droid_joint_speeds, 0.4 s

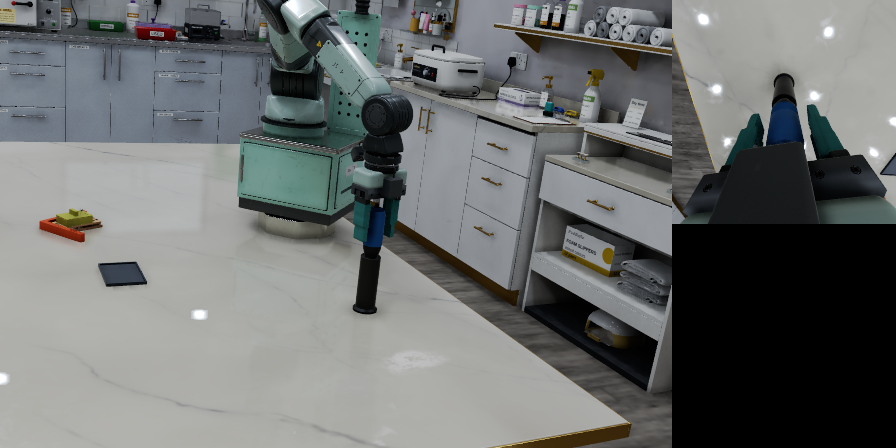R joints -13 57 45 90 -47 53 14, 405 326 160, -1 0 -100, 87 -50 -1, 58. Camera 1778 732 598, -90 -32 -29, -36 93 10

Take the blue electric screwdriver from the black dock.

[0.00, 0.01, -0.01, 0.00, 0.00, -0.01, 0.00, 0.81]
